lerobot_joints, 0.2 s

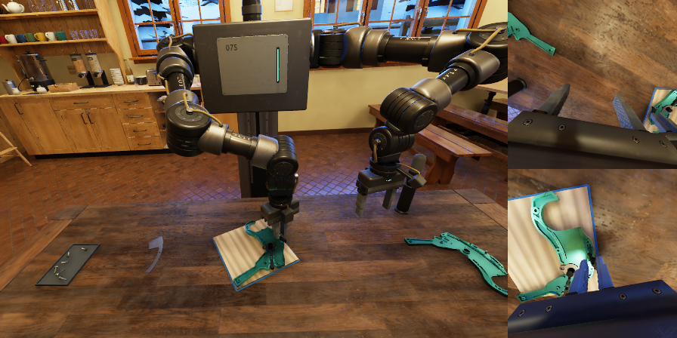R joints 68 -13 -108 78 -72 -18 148, 383 71 39, 0 0 -100, -54 84 0, 16. L joints 89 51 -117 123 -67 -15 -4, 392 336 143, 0 0 -100, 29 -96 0, 80. Torso joints 816. Base. Camera 913 33 572, -87 -5 -49, -3 100 -5
{"right_j1.pos": 68.3, "right_j2.pos": -12.5, "right_j3.pos": -108.4, "right_j4.pos": 78.1, "right_j5.pos": -72.2, "right_j6.pos": -18.0, "right_j7.pos": 148.3, "right_grip.pos": 14, "left_j1.pos": 89.2, "left_j2.pos": 51.5, "left_j3.pos": -117.0, "left_j4.pos": 123.3, "left_j5.pos": -67.1, "left_j6.pos": -15.4, "left_j7.pos": -4.2, "left_grip.pos": 73, "t1.pos": 815.6, "forward.pos": 0.0, "left.pos": 0.0, "turn_left.pos": 0.0}

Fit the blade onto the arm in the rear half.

{"right_j1.pos": 69.7, "right_j2.pos": -12.4, "right_j3.pos": -107.0, "right_j4.pos": 80.3, "right_j5.pos": -74.2, "right_j6.pos": -17.5, "right_j7.pos": 150.3, "right_grip.pos": 33, "left_j1.pos": 89.2, "left_j2.pos": 51.5, "left_j3.pos": -117.0, "left_j4.pos": 123.2, "left_j5.pos": -67.0, "left_j6.pos": -15.3, "left_j7.pos": -4.3, "left_grip.pos": 73, "t1.pos": 815.6, "forward.pos": 0.1, "left.pos": 0.0, "turn_left.pos": 0.0}
